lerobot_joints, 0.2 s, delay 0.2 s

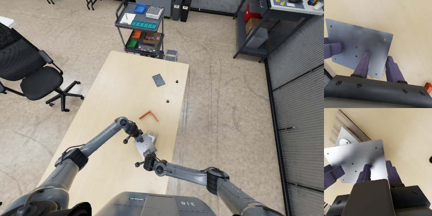R joints 9 9 -88 83 7 -65 134, 183 102 69, 22 15 -96, -76 -59 -26, 42. L joints 16 32 -49 81 -70 -39 56, 291 184 75, -20 -16 -97, 77 59 -25, 41. Torso joints 647. Base. Camera 216 4 994, 36 2 -93, 7 -100 0
{"right_j1.pos": 8.8, "right_j2.pos": 8.7, "right_j3.pos": -87.7, "right_j4.pos": 82.6, "right_j5.pos": 7.2, "right_j6.pos": -64.8, "right_j7.pos": 134.0, "right_grip.pos": 44, "left_j1.pos": 15.5, "left_j2.pos": 32.2, "left_j3.pos": -49.3, "left_j4.pos": 80.7, "left_j5.pos": -70.2, "left_j6.pos": -39.0, "left_j7.pos": 55.9, "left_grip.pos": 44, "t1.pos": 647.3, "forward.pos": 0.0, "left.pos": 0.0, "turn_left.pos": 0.0}

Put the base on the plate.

{"right_j1.pos": 9.8, "right_j2.pos": 8.3, "right_j3.pos": -88.2, "right_j4.pos": 82.5, "right_j5.pos": 8.3, "right_j6.pos": -63.2, "right_j7.pos": 134.1, "right_grip.pos": 38, "left_j1.pos": 15.3, "left_j2.pos": 31.8, "left_j3.pos": -49.2, "left_j4.pos": 80.2, "left_j5.pos": -71.0, "left_j6.pos": -37.5, "left_j7.pos": 55.9, "left_grip.pos": 38, "t1.pos": 647.5, "forward.pos": 1.2, "left.pos": 3.6, "turn_left.pos": -0.8}
